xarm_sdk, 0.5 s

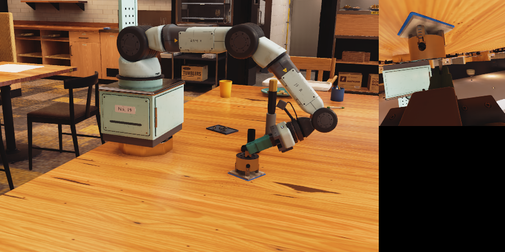R 417 -113 93, -87 -27 -42, 32 -95 -5, 4. Camera 705 -1314 498, -36 89 -27, 93 38 1
arm.set_servo_cartesian([417.1, -113.0, 93.2, -172.6, 64.8, 25.4])
arm.set_gripper_position(37)

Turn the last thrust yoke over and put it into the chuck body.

arm.set_servo_cartesian([416.3, -110.9, 85.7, -155.4, 62.8, 40.9])
arm.set_gripper_position(4)
